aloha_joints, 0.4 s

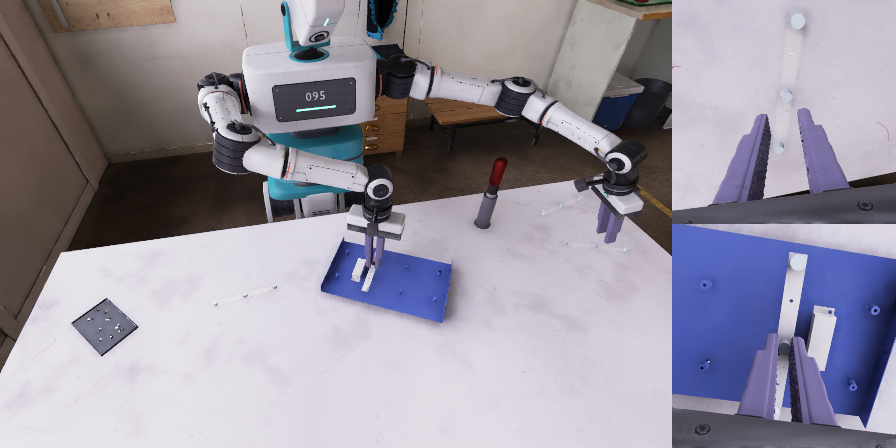R joints 94 -7 -109 80 -82 72 113, 403 95 58, 0 -1 -100, -48 -88 1, 11. L joints 68 71 -75 47 -105 73 -119, 429 739 57, 3 26 -97, -99 13 0, 28. Torso joints 329. Base. Camera 1037 -87 801, -73 10 -68, 17 98 -4
[1.184, 1.245, -1.303, 0.822, -1.825, 1.280, -2.084, 0.22, 1.646, -0.120, -1.906, 1.389, -1.430, 1.254, 1.976, 0.09, 0.329, 0.000, 0.000, 0.000]

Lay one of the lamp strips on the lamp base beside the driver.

[1.184, 1.245, -1.303, 0.823, -1.825, 1.280, -2.083, 0.22, 1.630, -0.121, -1.918, 1.385, -1.443, 1.241, 1.976, 0.00, 0.329, 0.000, 0.000, 0.000]
